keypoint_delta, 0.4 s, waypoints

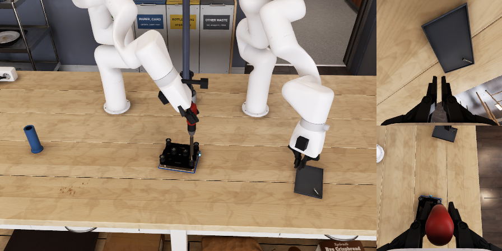R 7 665 887, 50 87 -3, -4 -1 -100, 34. L 386 834 826, -7 99 -13, 75 -3 -66, 8. Camera 936, 0 63 78, 100 1 0

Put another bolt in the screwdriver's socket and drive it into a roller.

R500499500498500466501500534 L520514483542494489519496453
